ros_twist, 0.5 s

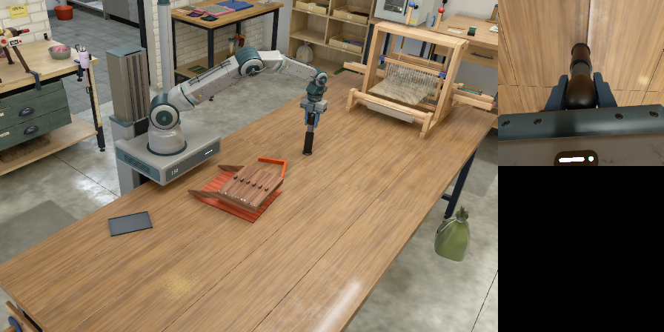R 421 546 917, 0 0 -100, 99 14 0, 34. Base. Camera 1274 -1059 1863, -50 67 -55, 78 62 4

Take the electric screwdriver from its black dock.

twist: {linear: {x: 0.000, y: 0.001, z: 0.061}, angular: {x: 0.00, y: 0.00, z: 0.00}}
gripper: {position: 0.024}
cmd_vel: {linear: {x: 0.000, y: 0.000}, angular: {z: 0.000}}
